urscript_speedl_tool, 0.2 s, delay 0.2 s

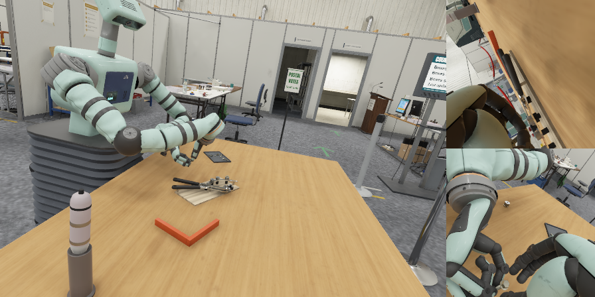R -72 367 986, -28 96 0, 3 1 100, 20, tips 12 23 105, 20 56 105, 5 56 105. L -78 400 987, 90 43 -1, 1 0 100, 0, tips 15 -33 90, 16 -45 91, 6 -38 52. Base. Camera 449, 4 30 95, 99 -14 0

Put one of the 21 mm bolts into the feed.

speedl(in_tool([0.012, 0.001, 0.023, 0.10, -0.16, 0.01]), a=5) # right
rq_move(190) # right
set_thumb([0.000, 0.000, 0.000]) # right
set_index([0.000, 0.000, 0.000]) # right
set_middle([0.000, 0.000, 0.000]) # right
speedl(in_tool([0.000, 0.000, 0.000, 0.00, 0.00, 0.00]), a=5) # left
rq_move(255) # left
set_thumb([0.000, 0.000, 0.000]) # left
set_index([0.000, 0.000, 0.000]) # left
set_middle([0.000, 0.000, 0.000]) # left
set_base([0.000, 0.000, 0.00])
